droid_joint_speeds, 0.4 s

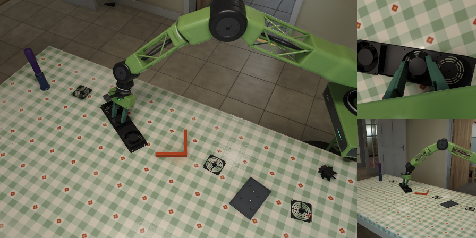R joints 0 62 68 33 41 95, 1127 82 22, 22 36 -91, 87 -49 2, 43. Torso joints 605. Base. Camera 797 910 1084, 4 -62 -78, -100 -7 0

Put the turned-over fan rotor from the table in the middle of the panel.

[0.00, 0.00, 0.00, 0.00, 0.00, 0.01, 0.56, 0.000, 0.000, 0.000, 0.000]
